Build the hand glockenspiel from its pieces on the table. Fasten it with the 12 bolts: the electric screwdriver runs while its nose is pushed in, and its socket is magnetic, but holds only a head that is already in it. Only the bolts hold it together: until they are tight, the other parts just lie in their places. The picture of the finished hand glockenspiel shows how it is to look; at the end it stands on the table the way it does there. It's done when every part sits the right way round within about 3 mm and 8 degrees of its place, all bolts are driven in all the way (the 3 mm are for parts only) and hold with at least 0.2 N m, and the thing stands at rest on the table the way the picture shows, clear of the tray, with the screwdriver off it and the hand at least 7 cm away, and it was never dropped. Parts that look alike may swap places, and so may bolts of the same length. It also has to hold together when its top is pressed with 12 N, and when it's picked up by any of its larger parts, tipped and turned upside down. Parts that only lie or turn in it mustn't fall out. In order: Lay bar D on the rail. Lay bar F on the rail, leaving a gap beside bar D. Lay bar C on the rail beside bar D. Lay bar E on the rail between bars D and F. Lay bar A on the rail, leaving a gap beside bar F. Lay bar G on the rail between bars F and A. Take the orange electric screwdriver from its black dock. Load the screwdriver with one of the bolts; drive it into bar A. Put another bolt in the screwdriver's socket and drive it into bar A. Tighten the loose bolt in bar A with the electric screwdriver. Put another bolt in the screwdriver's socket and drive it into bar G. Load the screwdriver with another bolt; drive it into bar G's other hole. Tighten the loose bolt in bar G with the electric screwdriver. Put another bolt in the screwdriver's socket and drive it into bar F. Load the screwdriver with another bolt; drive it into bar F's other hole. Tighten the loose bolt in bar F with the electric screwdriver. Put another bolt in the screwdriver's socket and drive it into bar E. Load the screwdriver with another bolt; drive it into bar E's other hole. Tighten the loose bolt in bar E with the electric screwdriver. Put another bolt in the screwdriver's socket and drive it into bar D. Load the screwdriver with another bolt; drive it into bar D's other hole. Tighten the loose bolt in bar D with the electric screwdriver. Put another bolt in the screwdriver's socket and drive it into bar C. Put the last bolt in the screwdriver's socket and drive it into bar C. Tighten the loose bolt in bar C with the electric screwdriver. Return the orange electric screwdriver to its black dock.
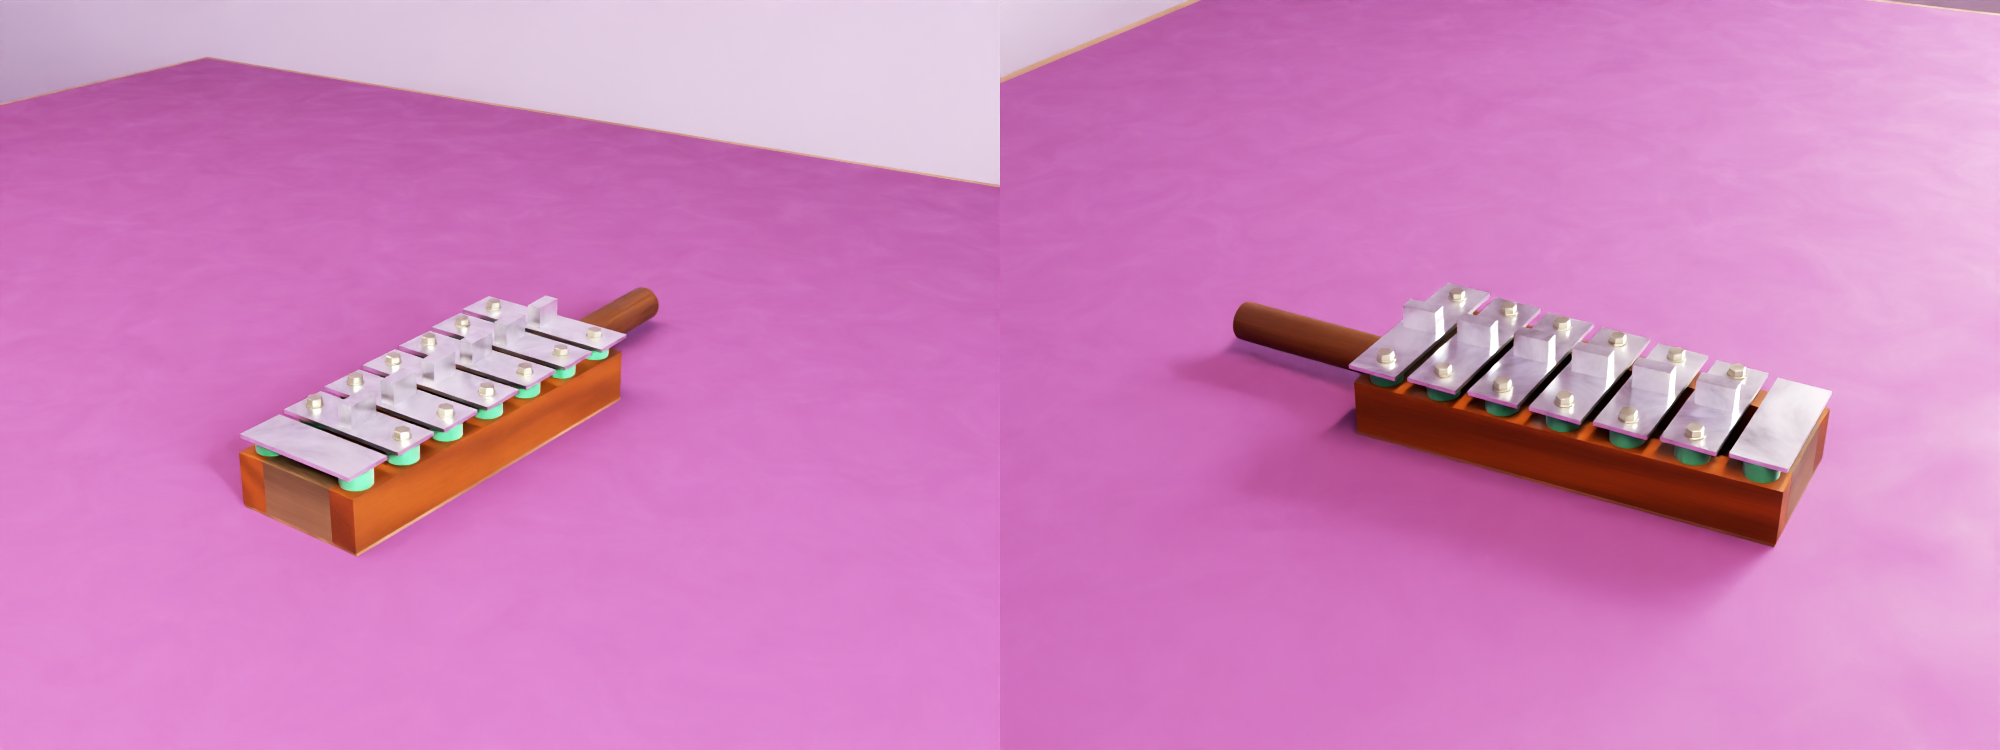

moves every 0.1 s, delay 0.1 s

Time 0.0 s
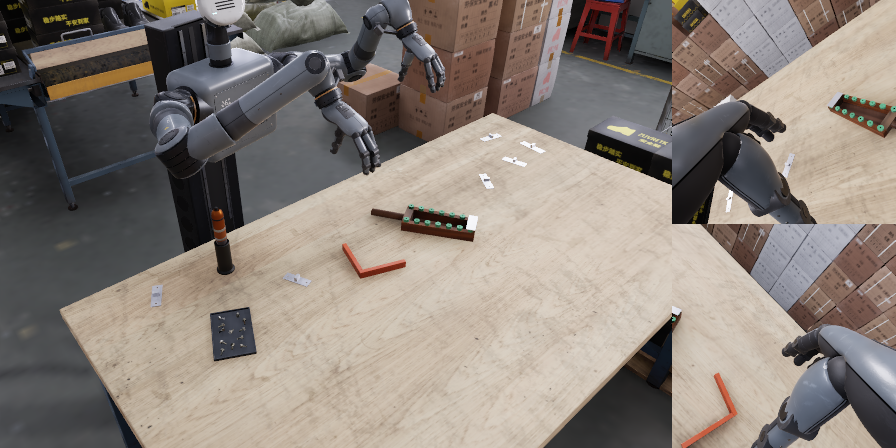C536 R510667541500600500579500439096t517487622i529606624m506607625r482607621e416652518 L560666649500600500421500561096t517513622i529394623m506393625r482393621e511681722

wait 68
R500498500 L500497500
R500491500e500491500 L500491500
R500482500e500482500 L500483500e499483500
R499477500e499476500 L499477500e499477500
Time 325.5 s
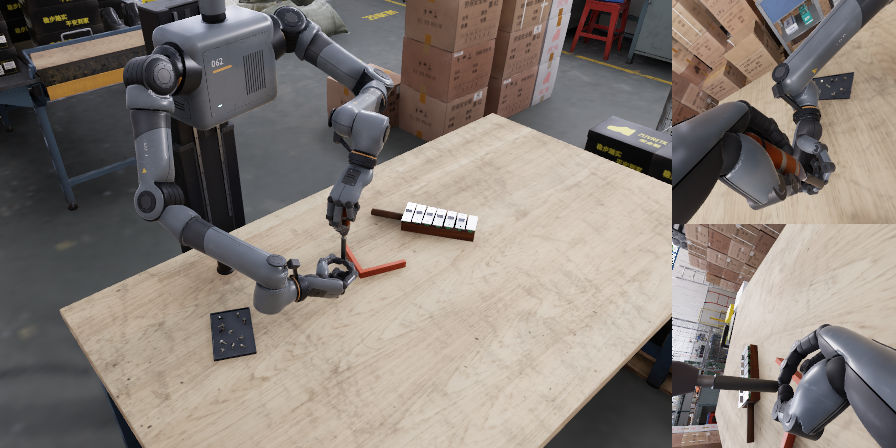C536 R504727517537492592583547470000t519539607i524553608m506544566r487542559e394689527 L504696515502600504541495591021t517472623i525434624m506434624r486457556e525659623

L499500500500464500500
L499500499500463500500
L499500499500465499500
L499500500500467499500t505469488
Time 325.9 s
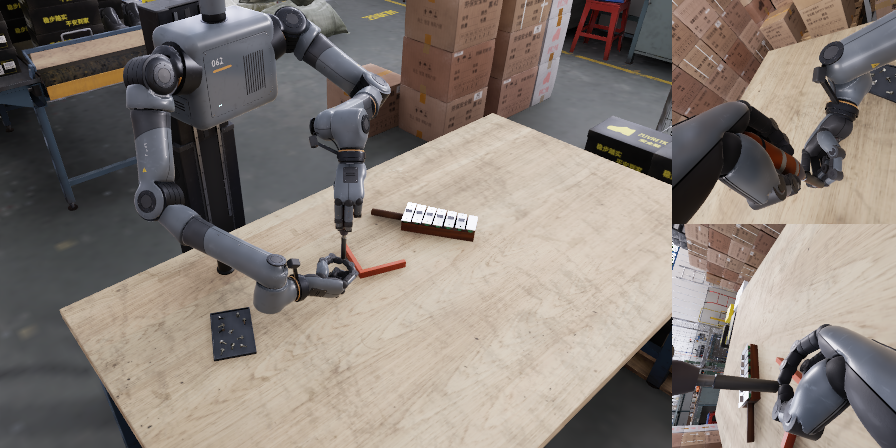C536 R504727517537492592583547470000t518539606i524553608m506544566r487542559e394689527 L504696515499600505488495599021t517472623i525434624m506434624r486457556e522665624

L499500500500474500500
L499500500500482500500
L500500500500496499500
L501500500500509499500i499515495
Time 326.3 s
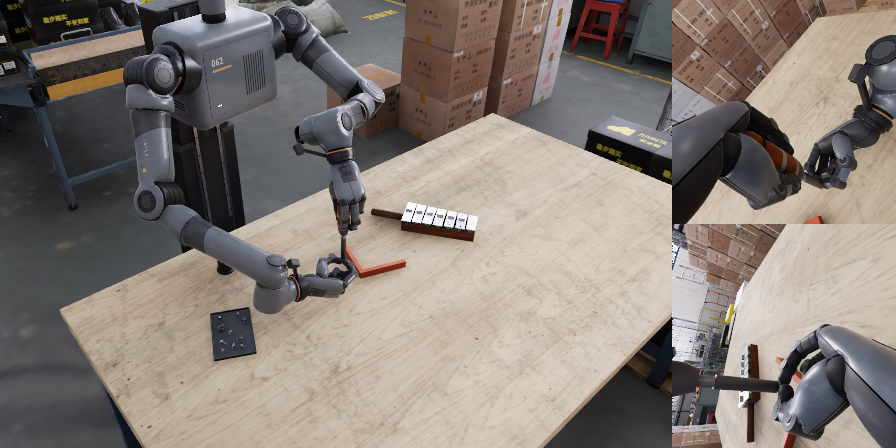C536 R504727517537492592583547470000t518539606i524553608m506544566r487542559e394689527 L503696515498600504463496593021t517472623i525434624m506434624r486457556e519667622

L501500501500514500500i499515495
L501499502500514500500t503470488i499515495
L499499502500512500500i499515495
L498500501500508500500i499515495
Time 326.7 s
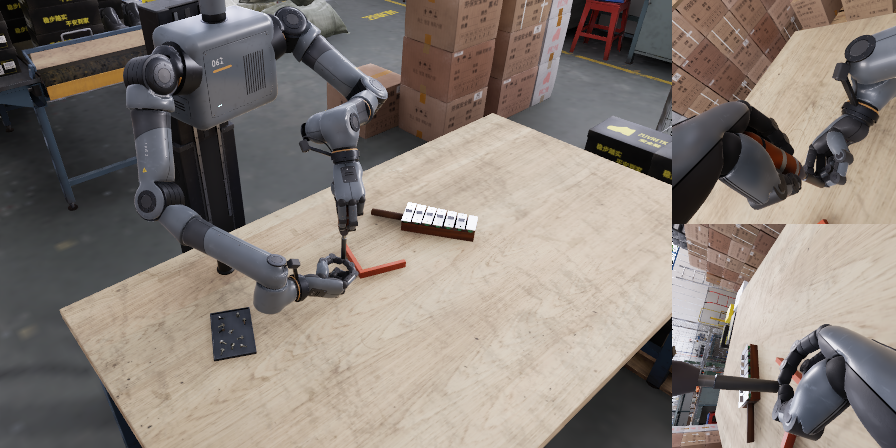C536 R504727517537492592583547470000t518539607i524553608m506544566r487542559e394689527 L504696516499600504482496598021t517472623i525434624m506434624r486457556e521666624

Rt501503500 L498500500500504500500i499515495
L499499499500502500500i499515495
Li499515495
L500499499i499515495
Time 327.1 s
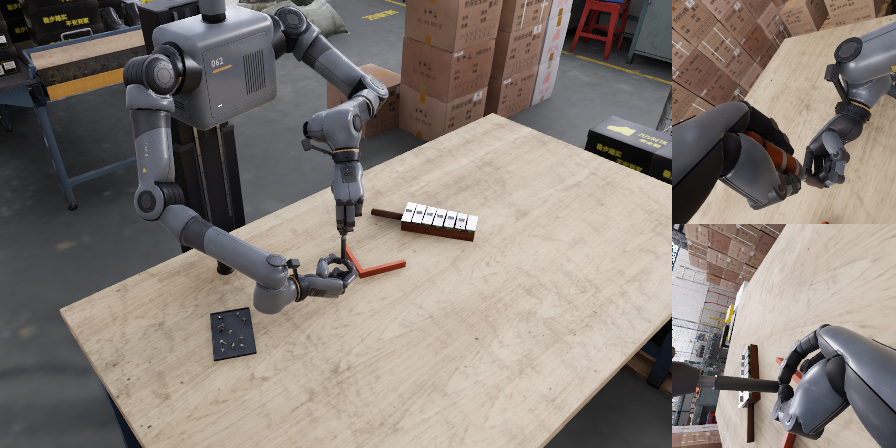C536 R504727517537492592583547470000t518540607i525553609m506544566r487542559e394689527 L503696515499600504486496599021t517472623i525434624m506434624r486457556e522665624

L500499500i499515495
L500499501
hold
Li499515495
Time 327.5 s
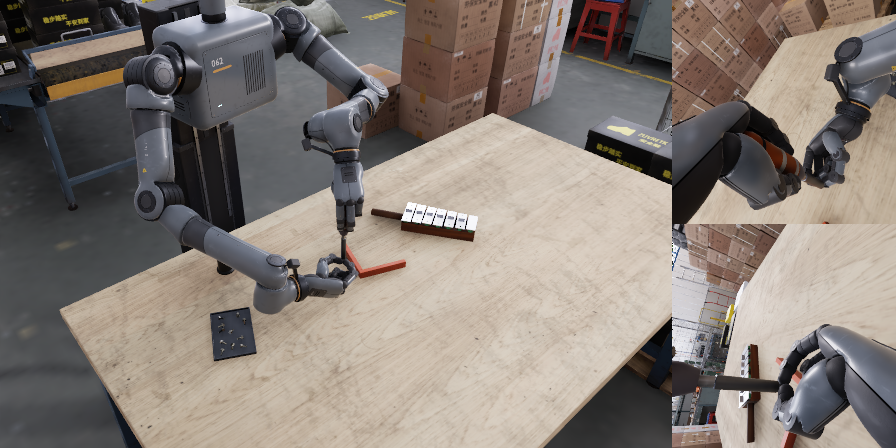C536 R504727517537492592583547470000t518540607i525554609m506544566r487542559e394689526 L503696515499600504486496599021t517472623i525434624m506434624r486457556e522665624

Li499515495
Li499515495
Li499515495
Li499515495
Li499515495e461542494
Li499515495
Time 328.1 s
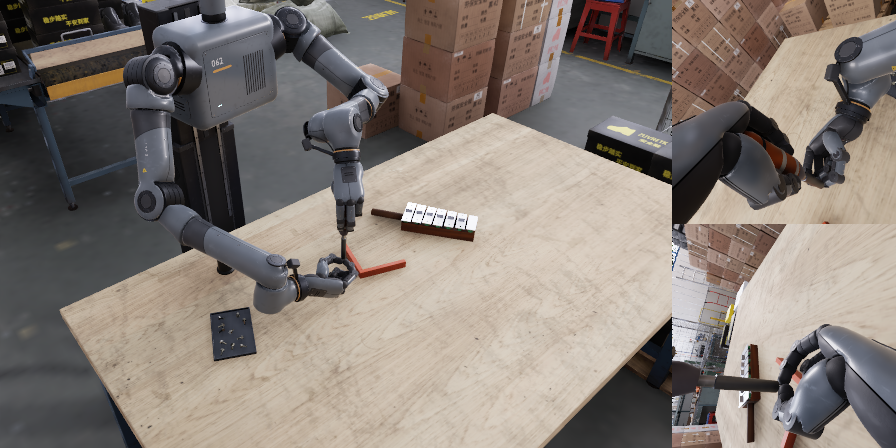C536 R504727517537492592583547470000t518540607i525554609m506544566r487542559e394689526 L504695515499600504486496599021t517472623i525434624m506434624r486457556e515673623

hold
L500499500i499515495
Li499515495
Li499515495
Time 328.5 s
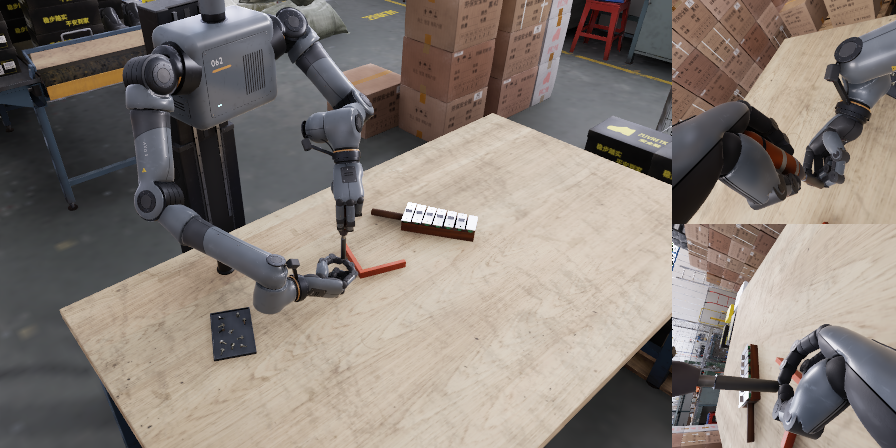C536 R504727517537492592583547470000t518540607i525554609m506544566r487542559e394689527 L504696515499600504486496599021t517472623i525434624m506434624r486457556e512676622

Li499515495
Li499515495
Li499515495
Li499515495
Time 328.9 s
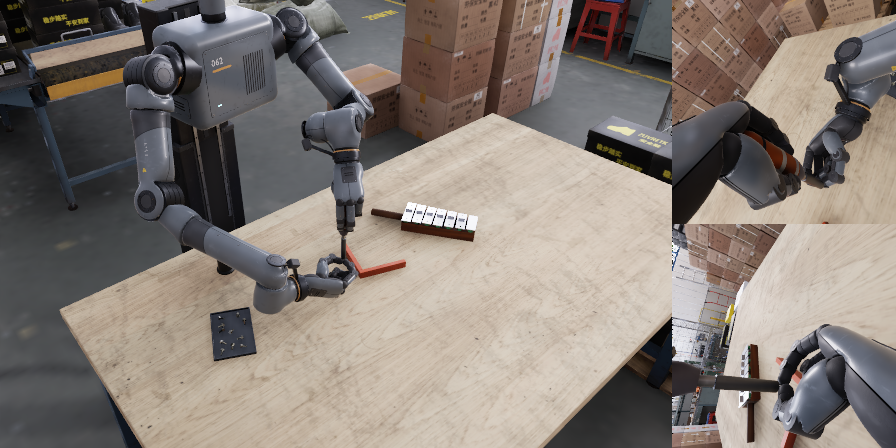C536 R504727517537492592583547470000t518540607i525554609m506544566r487542559e394689527 L503696515499600504486496599021t517472623i525434624m506434624r486457556e512676622

Li499515495
Li499515495
Li499515495
Li499515495
Li499515495
Li499515495
R500501500t501502499r500500499 Li499515495
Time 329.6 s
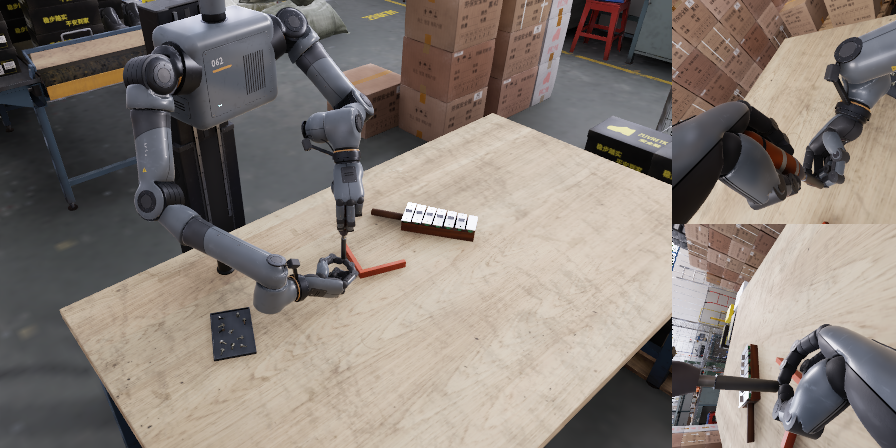C536 R504727517537492592583547470000t518540607i525554609m506544566r487542559e394689527 L503696515499600504486496599021t517472623i525434624m506434624r486457556e512676622

R499503500t501501500i500497498 Li499515495
R499505501r500500501 Li499515495
R499506500m500500501r500500501 Li499515495
R499505499t500501499 Li499515495
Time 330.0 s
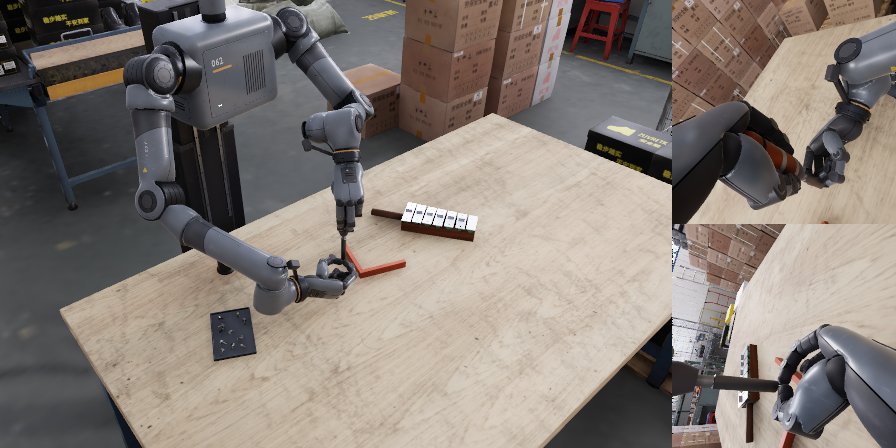C536 R503729517537492592583547470000t519539607i525554609m506544566r487542559e395689527 L503696515499600504486496599021t517472623i525434624m506434624r486457556e512676622

R499504497t500502499r500500501 Li499515495
R498503494t499502499i500499500m500500501 Li499515495
R498502495 Li499515495
R500500501m500500501 Li499515495
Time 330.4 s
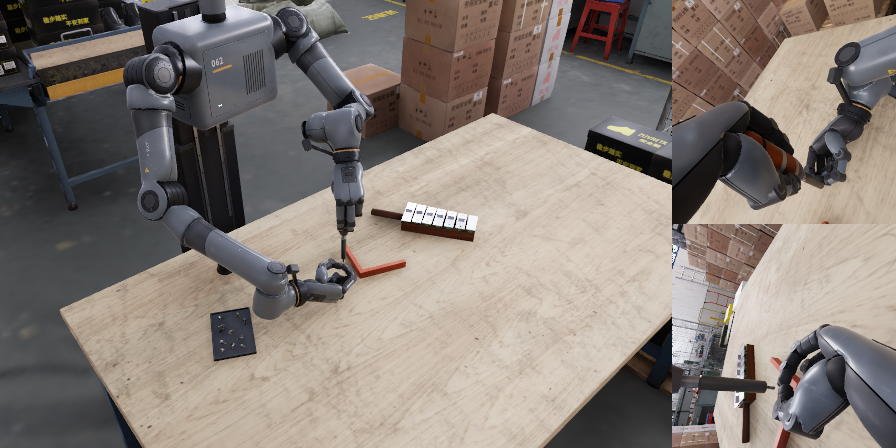C536 R503730515537492592583547471000t518540607i524552608m506544567r487542560e397689526 L503696515499600504486496599021t517472623i525434624m506434624r486457556e512676622

Li499515495
Li499515495
Li499515495
Li499515495
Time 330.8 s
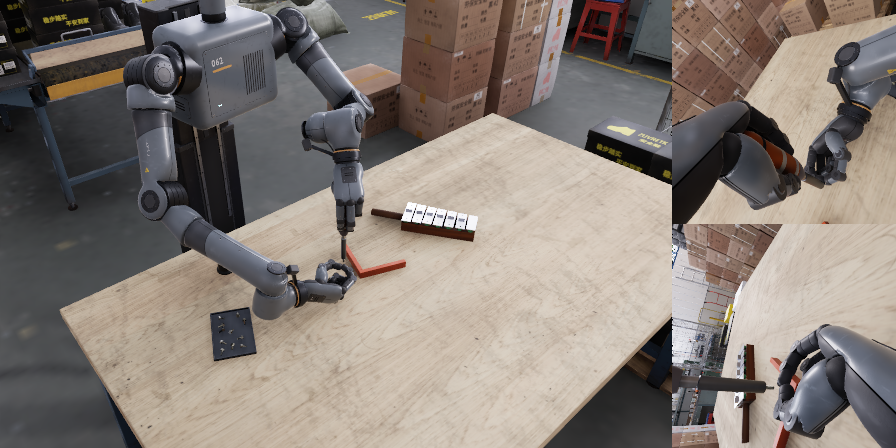C536 R503730515537492592583547470000t518541607i524552608m506544568r487542560e397689527 L503696515499600504486496599021t517472623i525434624m506434624r486457556e512676622

Li499515495
Li499515495m500514494
Rr500499501 Li499515495
Li499515495
Rm500499501 Li499515495
Li499515495
Li499515495
Li499515495
Li499515495
Li499515495
Li499515495
Li499515495
Li499515495
Li499515495
Li499515495
Li499515495
Li499515495
Li499515495
Li499515495
Li499515495
Li499515495
Li499515495
Li499515495
Li499515495
Li499515495
Li499515495
Li499515495
Li499515495
Li499515495
Li499515495
R499499498t500501500 L500496500i499515495
R496500492t500499500i500501500m500500502r500500502 L500490501t504470488i499515495
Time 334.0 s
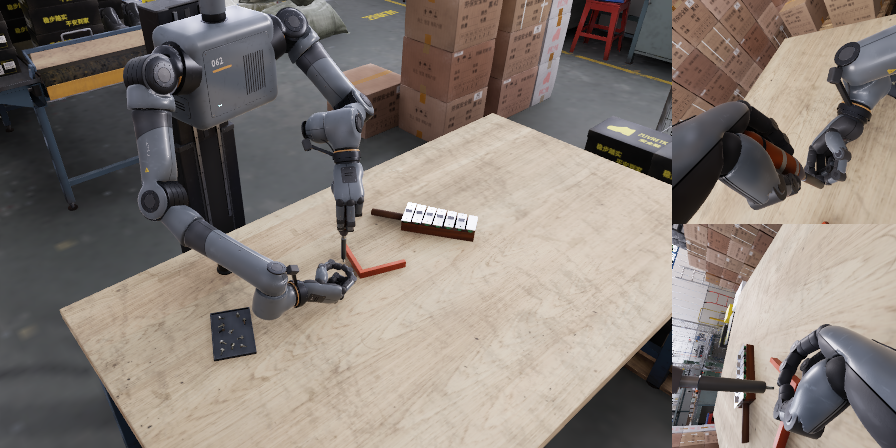C536 R503730515537492592583547470000t518541607i524552608m506543569r487541561e397689526 L503696515499600504486496599021t517472623i525434624m506434624r486457556e512676622

R492500484498498501500t500496501i501505501m500500505r500500504 L504487504i499515495
R486498477493494502500t500492501i501508501m500500506r500499505 L515489510i499515495
R482496474487489503500 L526494517500501500500i499515495
R479494475481485504500r500500502 L535499524i499515495
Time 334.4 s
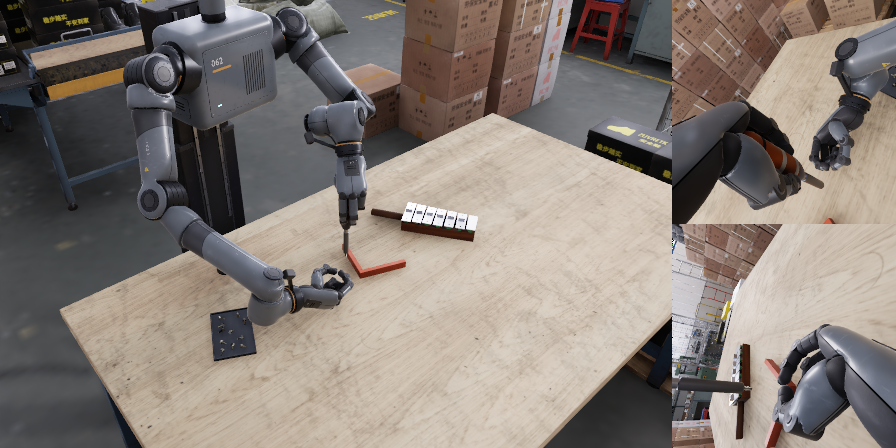C536 R498730507532500595584547472000t518535608i525558609m506543574r487540566e398684520 L508691518499600504486496599021t517472623i525434624m506434624r486457556e515675625

R477492477477482504500 L539501527500501500500i499515495
R476491478475481502500 L541501528500501500500i499515495
R476491479475480499500 L541500528500501500500i499515495
R476493480475480496500 L542501528500501500500i499515495
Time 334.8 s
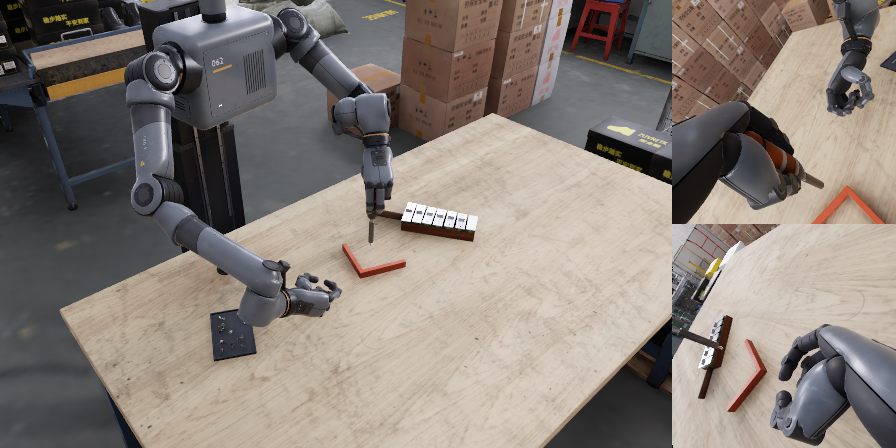C536 R487728497506534594589542480003t518533608i525560609m506543575r487540567e398676512 L525692530499600504488496599021t517472623i525434624m506434624r486457556e519674638

R475496481476481494500 L542501528500501500500i499515495
R475497480477481493500 L542501528i499515495
R474499480477481492500 L541502528501501500500i499515495
R474502480477481491500 L540501527i499515495
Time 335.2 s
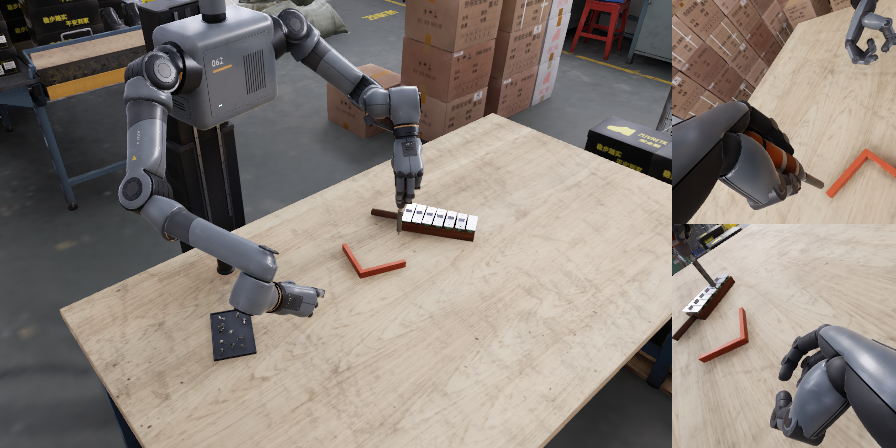C536 R476727487485566574596528494003t518533608i525560609m506543575r487540567e392672508 L544693542499600504489496599021t517472623i525434624m506434624r486457556e522672648

R473505481477481490500e478493496 L541501527500501499500i499515495
R473506481478480489500 L541500527i499515495
R472508481479481487500 L541500528500501500500i499515495
R472510481481481484500 L542500528500501500500i499515495
